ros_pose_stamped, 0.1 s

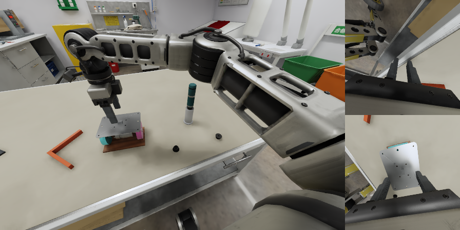R 482 50 156, 0 0 -100, 99 -15 0, 70. L 257 350 20, 18 -38 -90, 90 44 0, 23. Base. Head -21 42. Camera 118 -30 421, 70 -26 -67, -35 -94 0
right_pose: {position: {x: 0.4816, y: 0.0503, z: 0.1560}, orientation: {x: -0.758, y: -0.652, z: 0.000, w: 0.001}}
right_gripper: {position: 0.0698}
left_pose: {position: {x: 0.2575, y: 0.3499, z: 0.0204}, orientation: {x: 0.515, y: 0.829, z: -0.117, w: 0.184}}
left_gripper: {position: 0.0230}
base: {forward: 0.0000, left: 0.0000, turn_left: 0.000}
head: {pan: -0.361, tilt: 0.728}

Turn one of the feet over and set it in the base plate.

right_pose: {position: {x: 0.4815, y: 0.0503, z: 0.1561}, orientation: {x: -0.758, y: -0.653, z: 0.000, w: 0.001}}
left_pose: {position: {x: 0.2571, y: 0.3486, z: 0.0199}, orientation: {x: 0.517, y: 0.829, z: -0.113, w: 0.183}}
left_gripper: {position: 0.0070}
